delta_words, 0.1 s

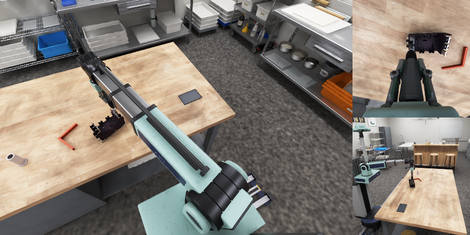R -364 664 596, 2 100 1, -67 2 -74, 29. Base. Camera 899, 0 82 58, 100 0 0

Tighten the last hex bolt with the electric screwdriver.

R left 2 up 12 away 6 tipleft 1 close 29 B500500500
